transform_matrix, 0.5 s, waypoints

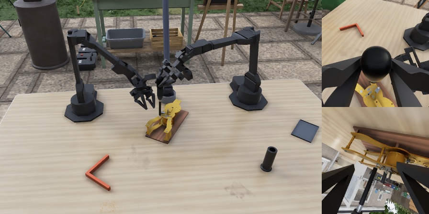R 194 -115 99, 72 41 -55, -67 61 -42, 65. L 248 -73 267, 25 -72 -65, -94 -33 0, 34. Camera 1282 -183 918, -79 9 -60, 11 99 0
right matrix: -0.168 -0.669 0.724 0.194 -0.673 0.615 0.412 -0.115 -0.721 -0.418 -0.553 0.099; gripper: 0.065
left matrix: 0.216 -0.943 0.252 0.248 -0.615 -0.332 -0.715 -0.073 0.758 -0.001 -0.652 0.267; gripper: 0.034

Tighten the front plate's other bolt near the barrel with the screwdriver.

left matrix: 0.216 -0.943 0.252 0.247 -0.614 -0.332 -0.716 -0.073 0.759 0.000 -0.651 0.264; gripper: 0.024
